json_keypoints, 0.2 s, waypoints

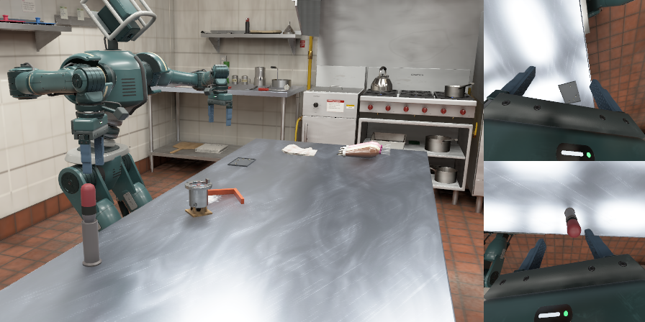R 376 -636 257, 0 0 -100, 27 -96 0, 76. L 355 285 232, 0 -1 -100, -87 49 0, 106. Base. Camera 1096 -1619 553, -31 92 -24, 95 32 1
{"right": {"points": [376.2, -636.1, 376.8, 362.9, -590.1, 256.8, 388.8, -682.4, 256.9]}, "left": {"points": [355.2, 285.2, 351.9, 299.7, 315.2, 232.1, 409.6, 254.1, 231.8]}, "base": [0.0, 0.0, 0.000]}

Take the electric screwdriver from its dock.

{"right": {"points": [376.3, -635.7, 377.0, 363.0, -589.8, 256.9, 388.9, -682.1, 257.1]}, "left": {"points": [355.1, 285.4, 352.2, 299.6, 315.2, 232.3, 409.5, 254.2, 232.1]}, "base": [0.9, -14.2, 0.000]}
